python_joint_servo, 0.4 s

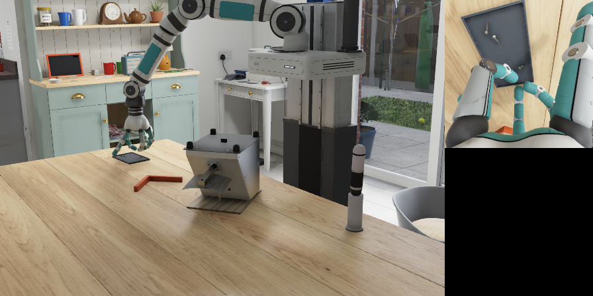R joints 48 73 72 0 34 -168, 466 -453 39, 0 1 -100, -49 87 1, 16, tips 0 -16 133, 112 -36 130, 9 13 132, -9 13 133, -110 -35 132. Torso joints 835. Base. Camera 1339 1481 571, -54 -81 -24, -83 56 -2
arm.servo_j([0.843, 1.281, 1.265, 0.008, 0.598, -2.928])
arm.gripper.move(0.016)
arm.move_thumb(0.000, -0.016, 0.133)
arm.move_index(0.112, -0.036, 0.130)
arm.move_middle(0.009, 0.013, 0.132)
arm.move_ring(-0.009, 0.013, 0.133)
arm.move_little(-0.110, -0.035, 0.132)
torso.move(0.835)
base.move(0.000, 0.000, 0.000)

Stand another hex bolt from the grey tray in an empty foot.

arm.servo_j([0.846, 1.304, 1.239, 0.005, 0.594, -2.928])
arm.move_thumb(0.000, -0.017, 0.132)
arm.move_index(0.114, -0.037, 0.129)
arm.move_ring(-0.009, 0.012, 0.133)
arm.move_little(-0.113, -0.037, 0.128)
